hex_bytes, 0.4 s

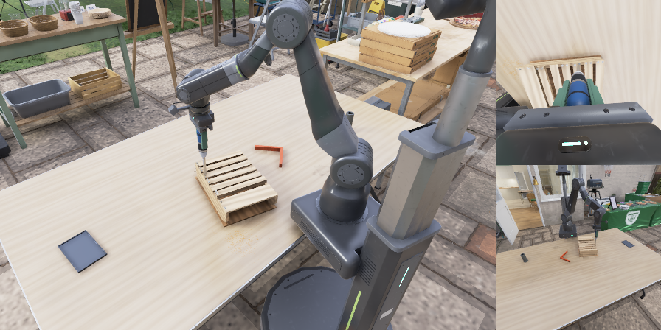R -162 657 991, -1 100 -1, -44 1 90, 32. Base. Camera 1645, 0 61 79, 100 0 0

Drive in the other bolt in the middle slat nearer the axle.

800800800800800800FFF800800800
